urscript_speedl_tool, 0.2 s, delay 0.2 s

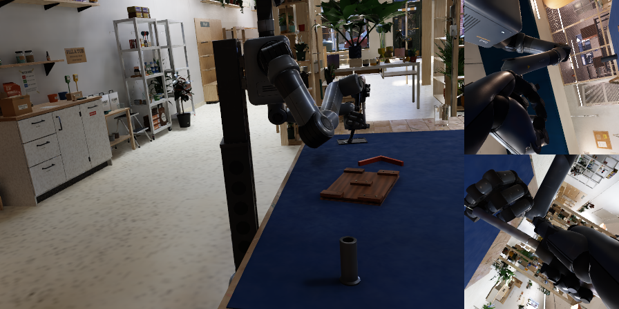R 561 262 1749, 91 22 37, -39 9 92, 0, tips 68 95 79, 23 31 74, 6 27 63, -12 25 62. L 524 389 1732, 45 6 -89, 75 51 42, 0, tips 17 -41 107, 24 -52 108, 6 -44 68, -13 -42 60. Base. Camera 576, -3 25 97, 99 11 0

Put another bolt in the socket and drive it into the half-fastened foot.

speedl(in_tool([0.001, 0.009, -0.004, -0.17, -0.04, -0.05]), a=5) # right
rq_move(255) # right
set_thumb([0.000, 0.000, 0.000]) # right
set_index([0.000, 0.000, 0.000]) # right
set_middle([0.000, 0.000, 0.000]) # right
set_ring([0.000, 0.000, 0.000]) # right
speedl(in_tool([0.000, 0.000, 0.000, 0.00, 0.00, 0.00]), a=5) # left
rq_move(255) # left
set_thumb([0.000, 0.000, 0.000]) # left
set_index([0.000, 0.000, 0.000]) # left
set_middle([0.000, 0.000, 0.000]) # left
set_ring([0.000, 0.000, 0.000]) # left
set_base([0.000, 0.000, 0.00])
